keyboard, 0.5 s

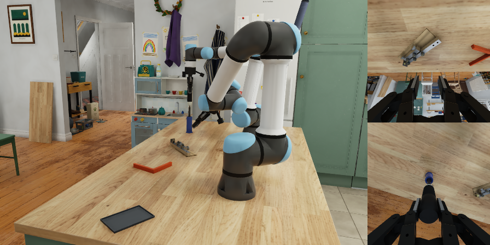R 43 220 2062, -1 100 0, 6 1 -100, 33. L 71 343 1550, -62 76 21, -32 0 -95, 40. Camera 522, 0 21 98, 100 -1 0

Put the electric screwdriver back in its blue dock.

R> f65 x10
